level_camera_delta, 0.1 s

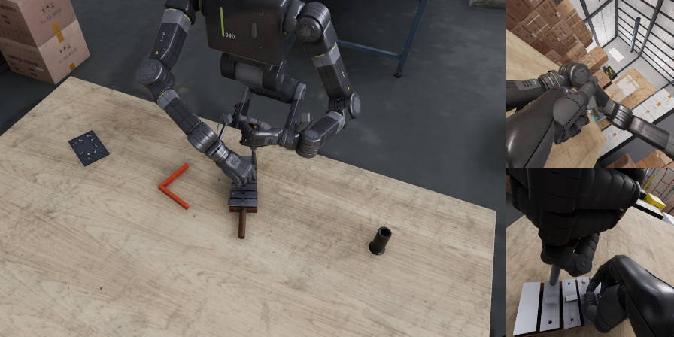R -16 1030 813, 14 97 22, 85 0 -53, 0, tips 17 40 106, 19 50 108, 7 45 64, -10 42 57, -22 42 52. L -26 859 917, -66 -9 74, 74 9 67, 0, tips 66 -95 79, 21 -37 71, 5 -33 66, -11 -32 65, -30 -50 75. Base. Camera 1083, 1 77 64, 100 -1 0

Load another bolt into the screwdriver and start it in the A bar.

R500500500t500502499i500496498m500500501r500500500l500500500 L501501501500500500500t498499500i500499497m500498496r500499497l500500499 B500500500
